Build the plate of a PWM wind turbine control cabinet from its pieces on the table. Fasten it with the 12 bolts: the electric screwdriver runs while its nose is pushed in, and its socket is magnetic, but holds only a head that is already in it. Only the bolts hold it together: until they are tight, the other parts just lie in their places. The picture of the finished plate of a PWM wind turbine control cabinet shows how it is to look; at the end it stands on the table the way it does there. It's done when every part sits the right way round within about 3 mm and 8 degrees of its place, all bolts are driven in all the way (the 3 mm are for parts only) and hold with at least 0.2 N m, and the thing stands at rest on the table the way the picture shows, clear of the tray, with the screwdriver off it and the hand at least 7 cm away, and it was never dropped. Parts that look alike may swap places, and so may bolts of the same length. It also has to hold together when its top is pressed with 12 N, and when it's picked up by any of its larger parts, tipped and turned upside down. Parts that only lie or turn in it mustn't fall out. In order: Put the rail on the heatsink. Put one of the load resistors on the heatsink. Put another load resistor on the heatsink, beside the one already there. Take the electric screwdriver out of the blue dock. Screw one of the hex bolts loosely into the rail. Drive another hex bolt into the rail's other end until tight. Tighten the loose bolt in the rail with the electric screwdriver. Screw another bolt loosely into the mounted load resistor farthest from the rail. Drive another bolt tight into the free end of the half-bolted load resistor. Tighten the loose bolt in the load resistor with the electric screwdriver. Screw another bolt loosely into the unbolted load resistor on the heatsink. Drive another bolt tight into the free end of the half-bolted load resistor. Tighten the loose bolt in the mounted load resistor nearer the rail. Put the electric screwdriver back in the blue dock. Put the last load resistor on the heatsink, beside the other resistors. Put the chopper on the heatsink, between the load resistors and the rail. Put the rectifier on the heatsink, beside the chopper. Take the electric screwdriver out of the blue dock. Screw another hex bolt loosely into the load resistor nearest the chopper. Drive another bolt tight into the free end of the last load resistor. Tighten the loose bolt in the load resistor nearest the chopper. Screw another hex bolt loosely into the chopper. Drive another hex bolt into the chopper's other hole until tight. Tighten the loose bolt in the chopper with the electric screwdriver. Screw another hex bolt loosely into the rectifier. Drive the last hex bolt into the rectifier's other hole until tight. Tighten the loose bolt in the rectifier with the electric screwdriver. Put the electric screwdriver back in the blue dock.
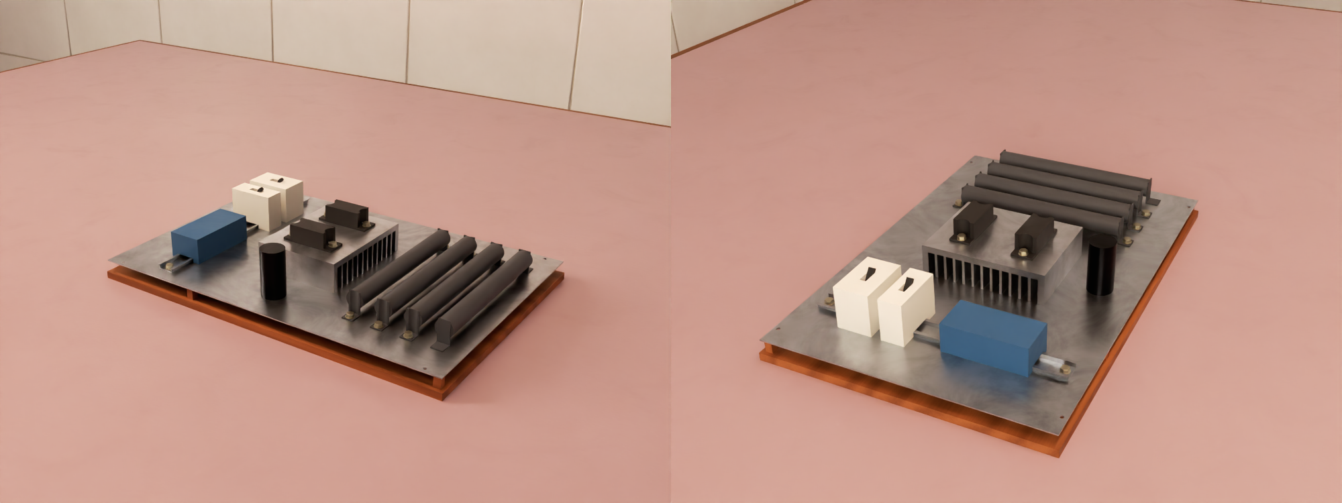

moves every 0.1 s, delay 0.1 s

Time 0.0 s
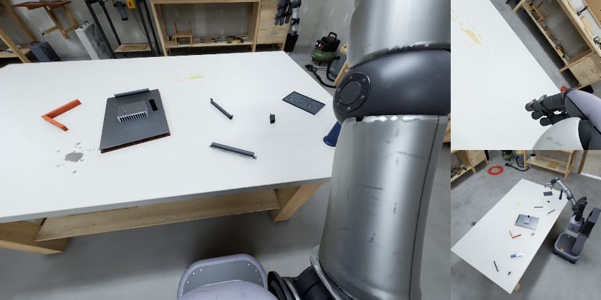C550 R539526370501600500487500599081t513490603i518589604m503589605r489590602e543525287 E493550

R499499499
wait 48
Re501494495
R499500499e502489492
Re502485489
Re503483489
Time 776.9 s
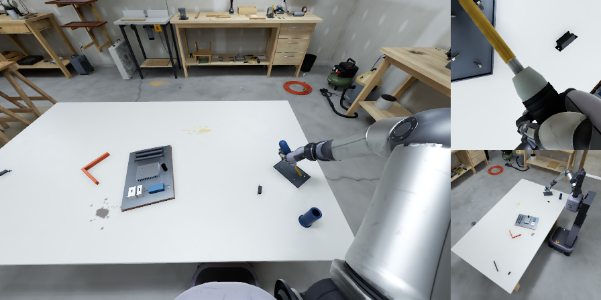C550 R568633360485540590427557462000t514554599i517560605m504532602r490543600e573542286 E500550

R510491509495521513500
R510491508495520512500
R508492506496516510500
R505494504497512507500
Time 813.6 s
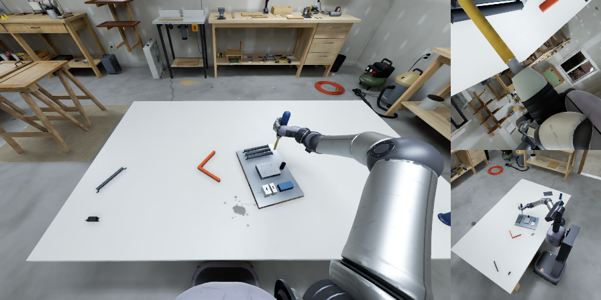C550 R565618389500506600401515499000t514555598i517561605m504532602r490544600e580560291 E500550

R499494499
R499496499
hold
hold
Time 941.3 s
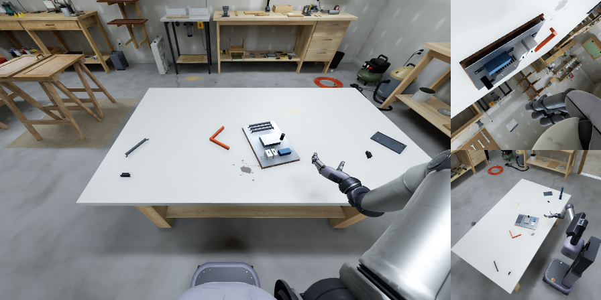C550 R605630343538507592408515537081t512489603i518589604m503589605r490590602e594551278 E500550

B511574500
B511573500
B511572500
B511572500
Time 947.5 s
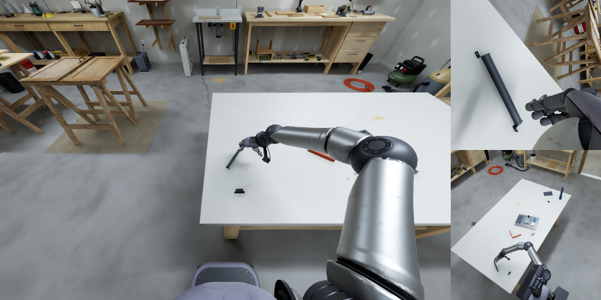C550 R530646368519597518412509546081t512489603i518589604m503589605r490590602e575563295 E500550

R460508513484503511500
R469506509488503509500
R479503505
R488501502497501503500
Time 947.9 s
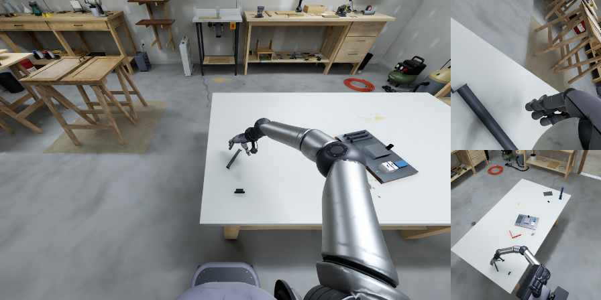C550 R518649372508600500412507548081t512489603i518589604m503589605r490590602e565574301 E500550

hold
hold
hold
hold
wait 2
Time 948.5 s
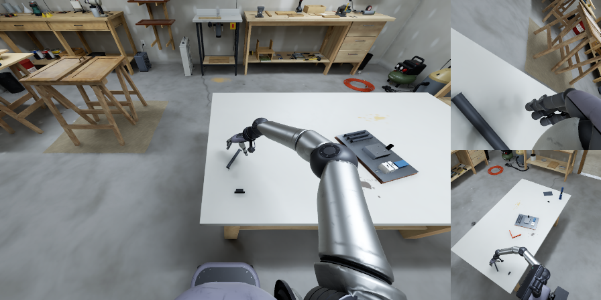C550 R516649373506600498413506548081t512489603i518589604m503589605r490590602e563576302 E500550

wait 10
Re502504500
Re504508499
Re506513498
Re507516497
Re507517497
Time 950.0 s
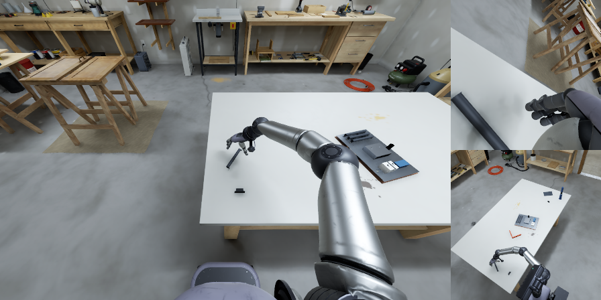C550 R516648373506600498413506548081t512489603i518589604m503589605r490590602e564577302 E500550

hold
hold
hold
hold
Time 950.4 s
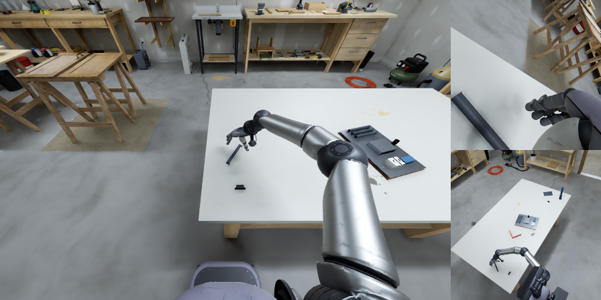C550 R516640373506600498413506548081t512489603i518589604m503589605r490590602e565573301 E500550

hold
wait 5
R500500499500502500500
R501499500500505500500
R502499502500509500500
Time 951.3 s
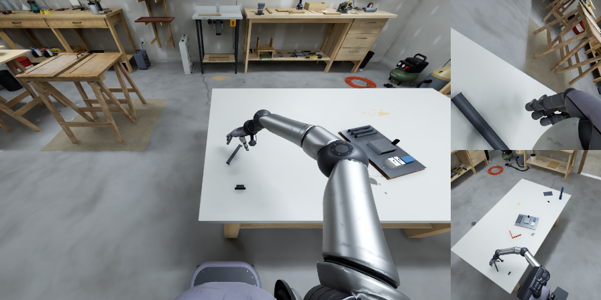C550 R516640373506600498413506549081t512489603i518589604m503589605r490590602e566573301 E500550

R504499504501514500500
R505499505501519501500
R506499506501522501500
R506499506501523501500
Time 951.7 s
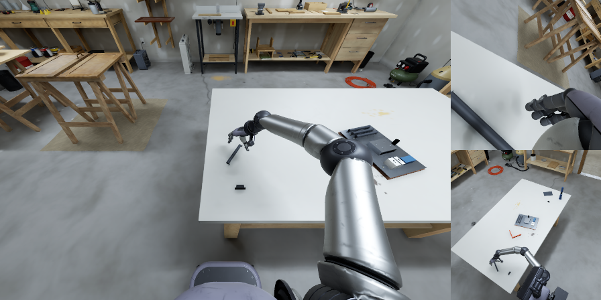C550 R517640374505600498420506560081t512489603i518589604m503589605r490590602e566571301 E500550

R506499507501524501500
R506498508501524501500
R506499507501524500500
R506499507501524500500
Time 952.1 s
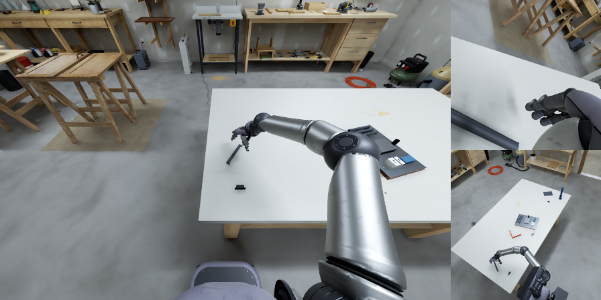C550 R519640376503600497438504578081t512489603i518589604m503589605r490590602e565565300 E500550

R505499507501525500500
R506499508502525500500
R506499507502525500500
R507499507502524501500e469485501
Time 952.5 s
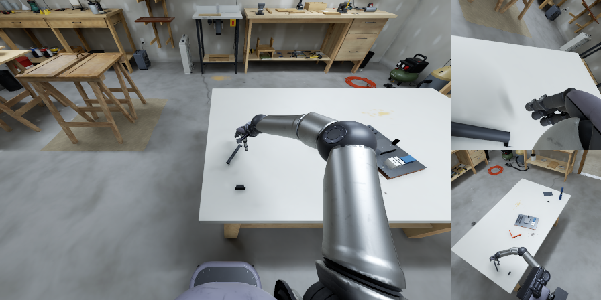C550 R521640379502600498461503592081t512489603i518589604m503589605r490590602e557558301 E500550

R507499507501524501500
R506500506501522500500
R504500505501518500500
R503499504501513500500
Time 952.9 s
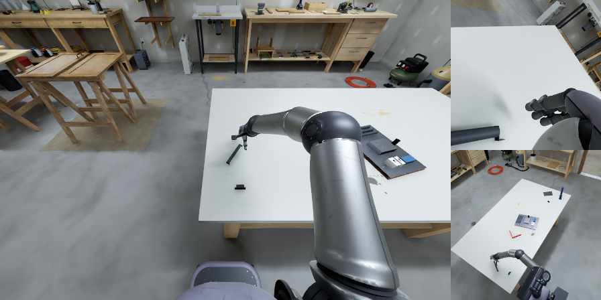C550 R523640381501600498486502599081t512489603i518589604m503589605r490590602e548553301 E500550

R502498503501508500500
hold
hold
hold
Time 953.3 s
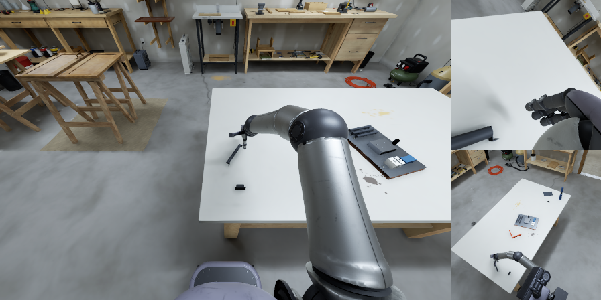C550 R524640382500600499498501600081t512489603i518589604m503589605r490590602e542553301 E500550

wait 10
Rt500504501i499496501m500498500
Rt501521501i497487503m500483498r500489502
Rt503540488i496470504m501459486r500464495
Rt504542471i498461501m502452466r501447472
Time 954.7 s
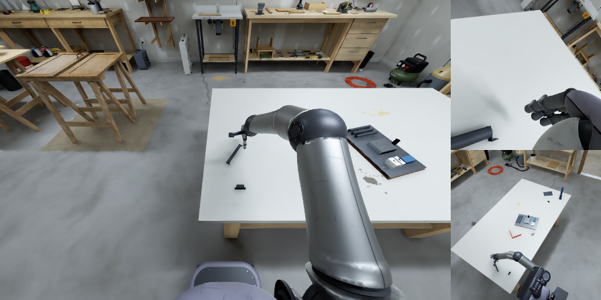C550 R524640382500600499498501600077t513495605i517585605m503585605r490588602e542553301 E500550

Rt504528466i500465498m502466461r502456457
Ri501479497m501486471r502479462
Ri500491498
Rt500500494i500496499m500499496r501499493
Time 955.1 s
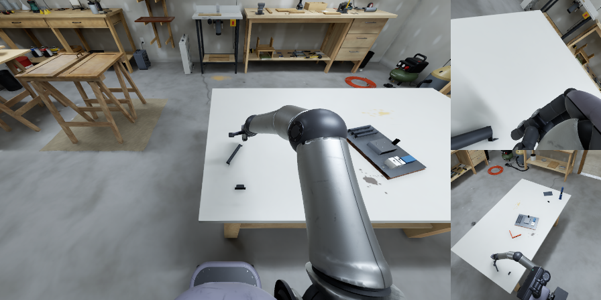C550 R524640382500600499498501600000t517537574i515544606m505537567r491533565e542553301 E500550

Rr500500496
hold
R499501499
R499503500
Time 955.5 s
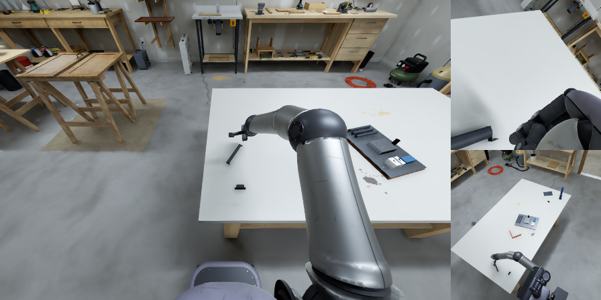C550 R524640382500600499498501600000t517537568i515541605m505536563r492533557e542553301 E500550

R499508503500501499500
R499512506
R499516508
R498518508
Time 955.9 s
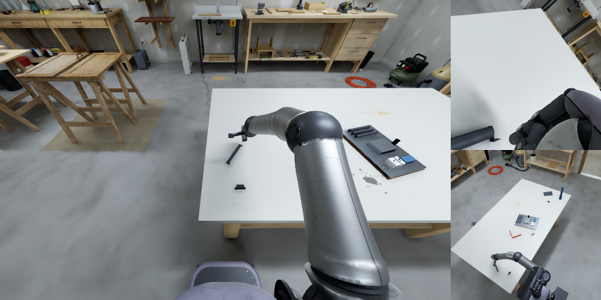C550 R524642383501600499499501600000t517537568i515540605m505536563r492533556e541555302 E500550

R498518509501500500500
R498516508
R498513506
R499510503
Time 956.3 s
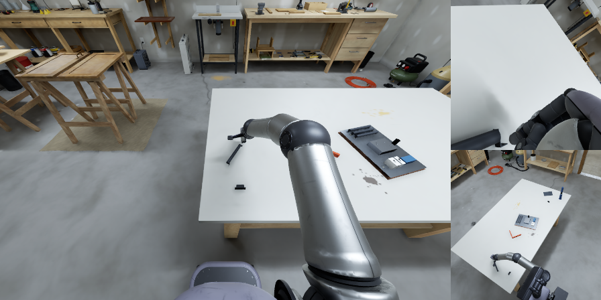C550 R524648386501600499499501600000t517537568i515540605m505536563r492533556e541562304 E500550

R499507501
R500505499
R501503498
R503502497
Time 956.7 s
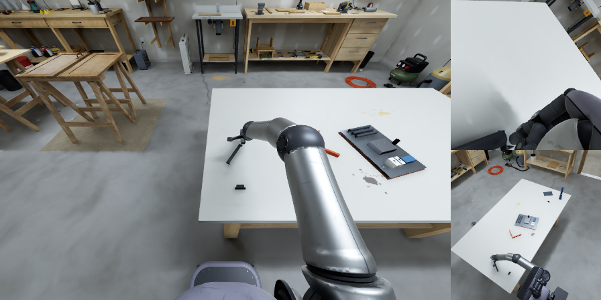C550 R524651387501600500499500600000t517537568i515540605m505536563r492533556e540565305 E500550

R504501497
R505501496
R505502496
R505503496
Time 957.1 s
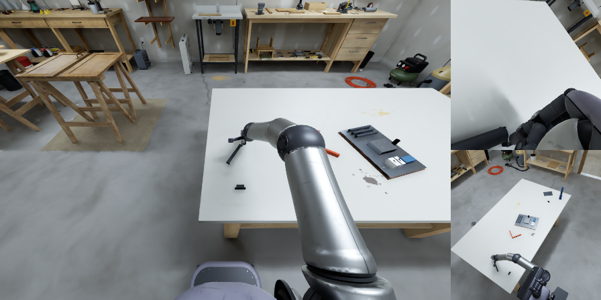C550 R525652387501600500499500600000t517537568i515541605m505536563r492533556e541565305 E500550

R505503497
R505501498i499499500
R505498500
R504494501
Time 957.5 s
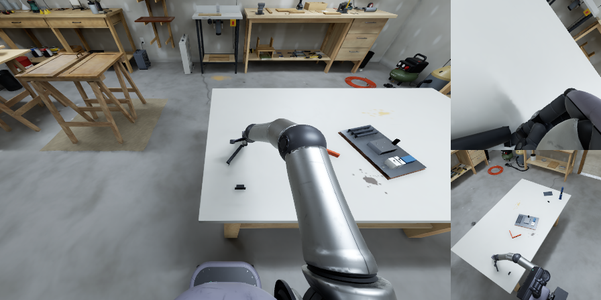C550 R526653386501600500499500600000t517537568i515540605m505536563r492533556e541565305 E500550

R503488503
R501483504i500499500
R500483504i499500500
R500487503i500501500
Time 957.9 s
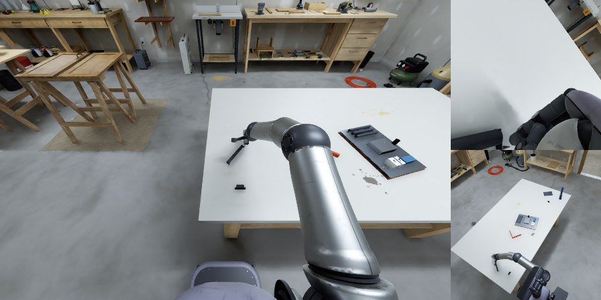C550 R528650387501600500499500600000t517537568i514540604m505536563r492533556e543564304 E500550

R499492501
R498495499500499500500
R497496497500495500500i500501501
R496496495500490499500
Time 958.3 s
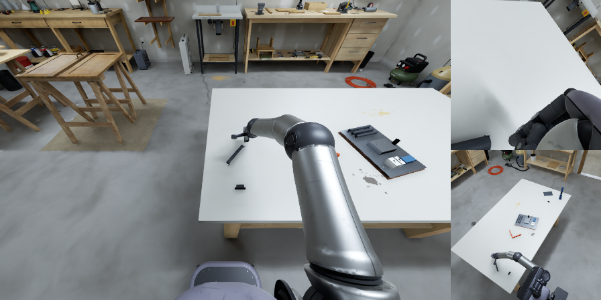C550 R528647388501600500499500600000t517537568i515538604m505536563r492533556e544562304 E500550

R495495492499485499500
R493493490499480499500
R493492488499477500500
R493492488499475500500
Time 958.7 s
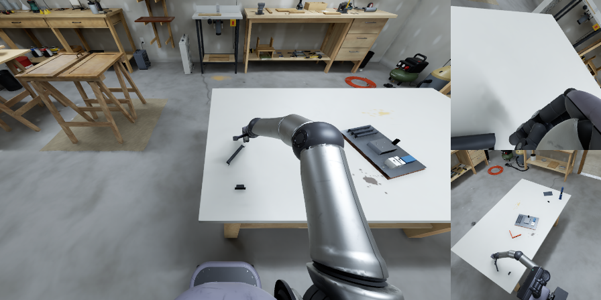C550 R526646386502600499485501599000t517537568i515540604m505536563r492533556e549562303 E500550

R492492487499474500500
R492492487499473499500
R492491487499473499500
R491492487499473499500
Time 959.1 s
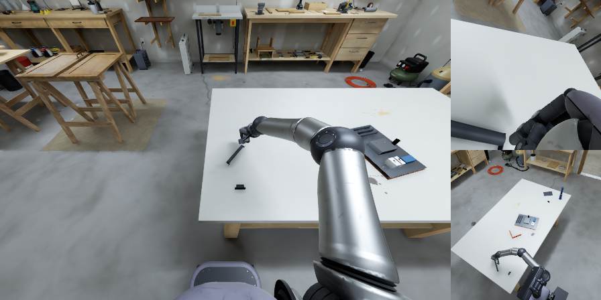C550 R524644382503600498458503591000t517537568i515540604m505536563r492533556e559564302 E500550

R491492487499473500500
R491492487499474500500
R492492488499474500500
R492492488499475500500
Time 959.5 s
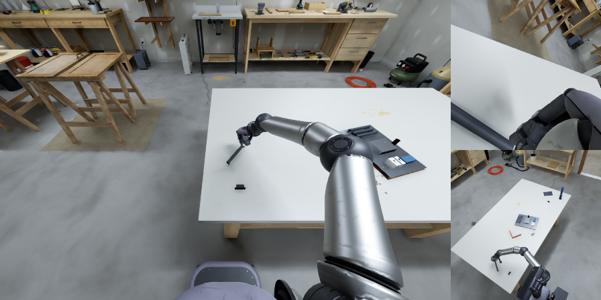C550 R522642378505600498434505575000t517537568i515540604m505536563r492533556e565569301 E500550

R492494489499478499500
R494494492499482499500
R495496494499488500500
R496497496499493500500
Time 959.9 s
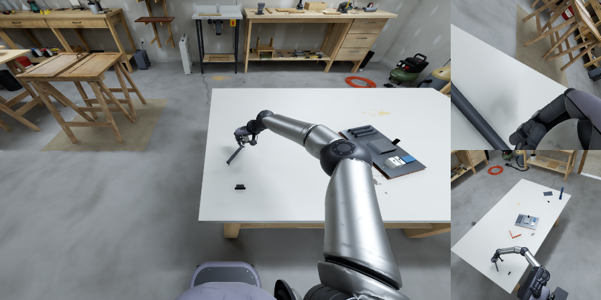C550 R520640375506600498418506556000t517537568i515540604m505536563r492533556e566572301 E500550

R498499497
hold
hold
hold
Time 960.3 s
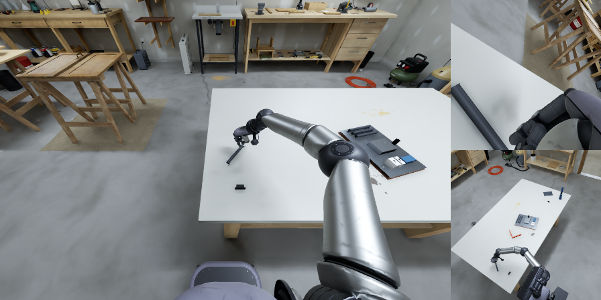C550 R519640374506600498414506551000t517537568i515540604m505536563r492533556e566573301 E500550

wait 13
Re502504500
Re504508499
Re505513499
Re506515498
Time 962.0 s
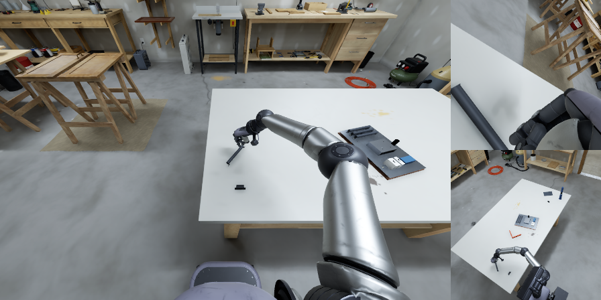C550 R519640374506600498414507551000t517537568i515540604m505536563r492533556e566575301 E500550

Re505516498
hold
hold
hold
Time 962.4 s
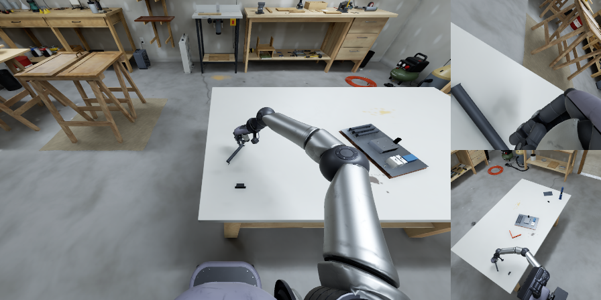C550 R519637374506600498414507551000t517537568i515540604m505536563r492533556e568576300 E500550

hold
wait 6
R500498500500503500500
R501498500501507500500
R502498501501512500500
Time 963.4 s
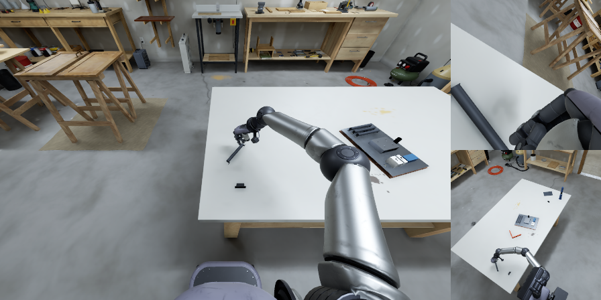C550 R519637374506600497415507552000t517537568i515540604m505536563r492533556e568576300 E500550

R504498502501517501500
R504498504501521501500
R505499504501524501500
R506500505501525501500
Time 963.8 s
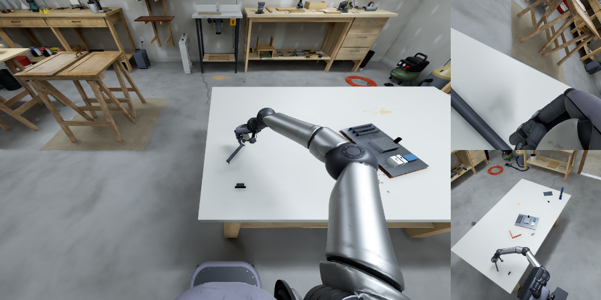C550 R520637375505600498424505565000t517537568i515540604m505536563r492533556e570573299 E500550

R506500505501525501500
R506500504501525501500e495481499
R505499504501525500500
R505499504501526500500
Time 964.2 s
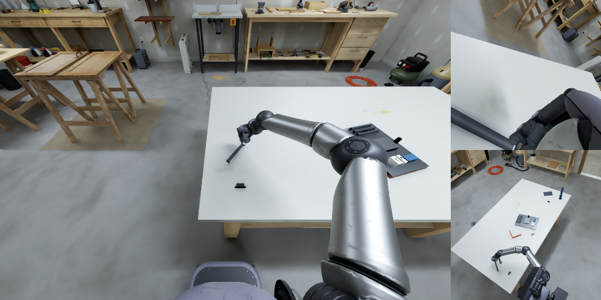C550 R522637377503600497444504583000t517537568i515540604m505536563r492533556e569567299 E500550

R505498504502526500500e486479501
R506498504502526500500
R507498505502526500500
R506499505501525500500
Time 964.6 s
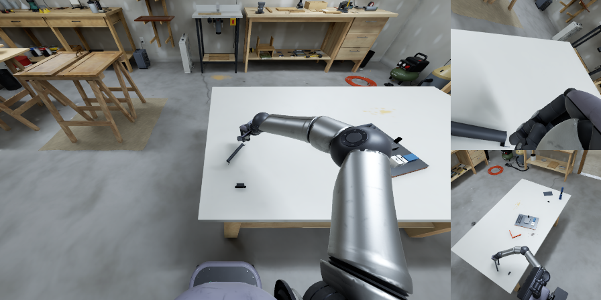C550 R524637378502600498470502595000t517537568i515540604m505536563r492533556e565560299 E500550

R505499505501525500500
R505499504502522500500
R504499503502519500500
R503499502501514500500
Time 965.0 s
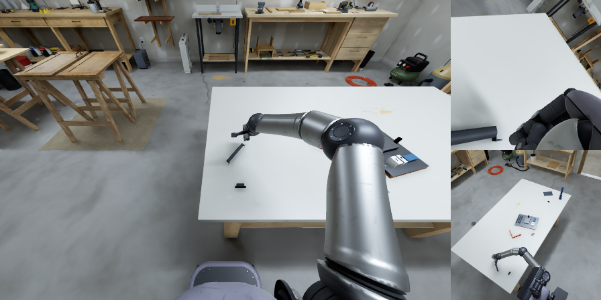C550 R526637380502600499496501600000t517537568i515540604m505536563r492533556e559556300 E500550

hold
hold
hold
hold
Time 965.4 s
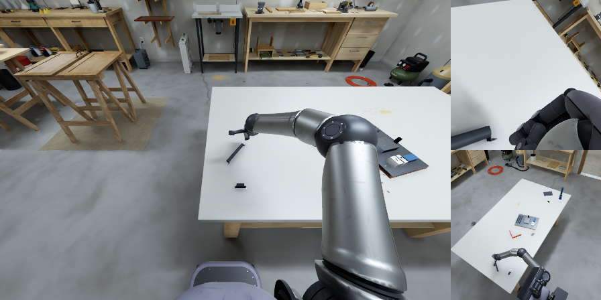C550 R527637381501600499508500600000t517537568i515540604m505536563r492533556e556555300 E500550

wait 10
R499500500
R499502501
R498507503
R498512505
R499516507
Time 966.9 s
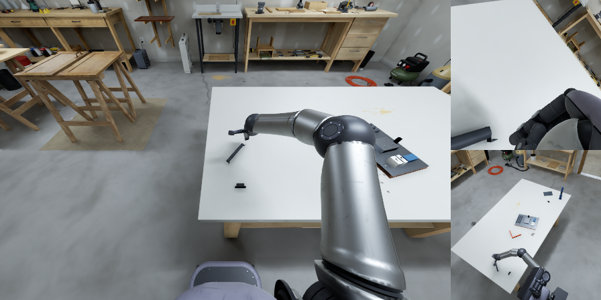C550 R527638381501600499508501600000t517537568i515540604m505536563r492533556e555556301 E500550

R499518508
R499518508
R499517507501501500500
R499514505
